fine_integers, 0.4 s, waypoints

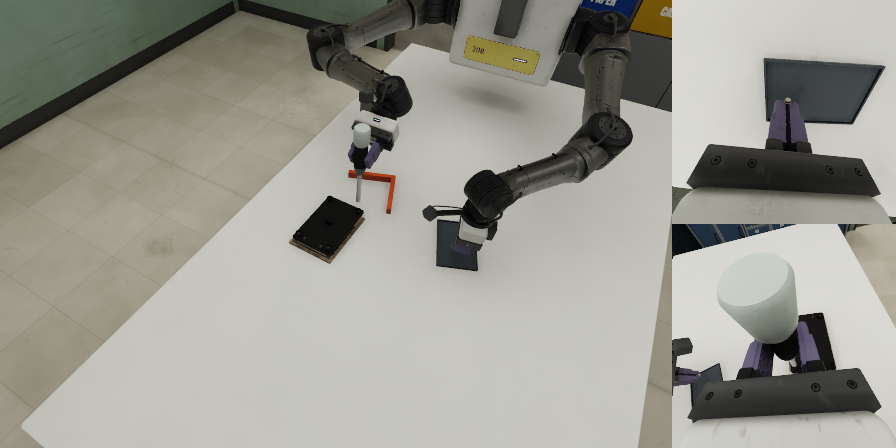R 683 -145 201, 91 -1 -40, -1 -100 0, 31. L 687 128 54, 2 -9 -100, -97 -23 0, 2. Base. Camera 1404 203 865, -58 -33 -74, -50 87 0
68251,-14475,20107,26252,-195,17104,3099,68702,12812,5398,24185,-19160,1092,234,0,0,0

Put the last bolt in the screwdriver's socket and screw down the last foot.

68196,-12361,21032,26241,-201,17115,48,68622,11590,7957,20309,-18241,5669,500,7,0,-1
